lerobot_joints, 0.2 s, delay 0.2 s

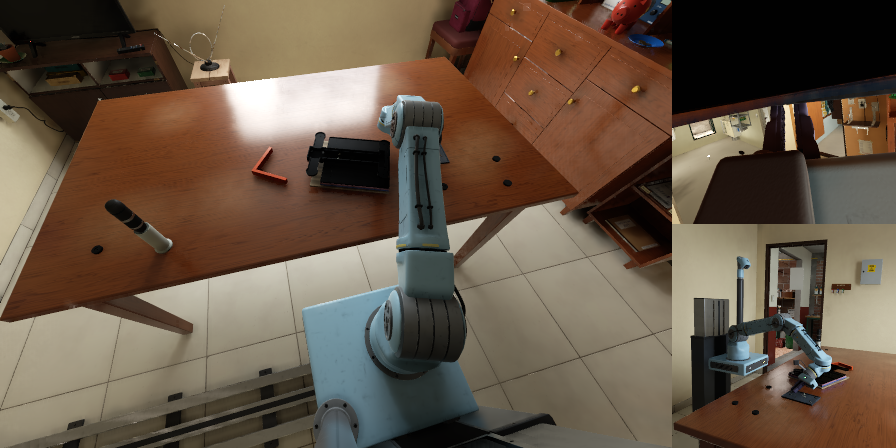R joints 18 69 2 61 -82 99 -77, 601 -321 17, -50 -64 -58, 79 -61 0, 10. Torso joints 445. Base. Camera 7 168 659, 52 -13 -84, -24 -97 0
{"j1.pos": 18.0, "j2.pos": 69.2, "j3.pos": 1.7, "j4.pos": 60.5, "j5.pos": -82.0, "j6.pos": 98.5, "j7.pos": -76.6, "grip.pos": 14, "t1.pos": 445.3, "forward.pos": 0.0, "left.pos": 0.0, "turn_left.pos": 0.0}

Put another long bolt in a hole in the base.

{"j1.pos": 18.1, "j2.pos": 69.2, "j3.pos": 1.9, "j4.pos": 60.5, "j5.pos": -81.8, "j6.pos": 98.3, "j7.pos": -76.7, "grip.pos": 8, "t1.pos": 445.3, "forward.pos": 0.0, "left.pos": 0.1, "turn_left.pos": 0.0}
